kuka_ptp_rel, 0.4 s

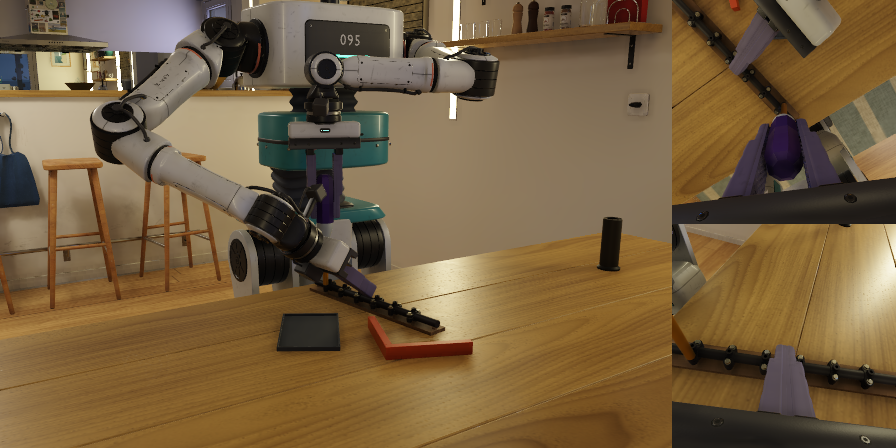R joints 41 52 -74 91 -61 52 -92, 371 -104 38, -13 79 -60, 99 17 1, 0. L joints 79 -12 -91 98 -101 93 84, 264 -129 164, 0 1 -100, -42 -91 -1, 32. Torso joints 407. Base. Camera 1261 -707 379, -84 51 -20, 52 86 0

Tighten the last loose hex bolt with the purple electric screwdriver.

R: GRIP(0.2)
L: PTP_REL {A1 0.11, A2 0.16, A3 0.18, A4 0.28, A5 0.12, A6 0.16, A7 0.09}
L: GRIP(0.0)
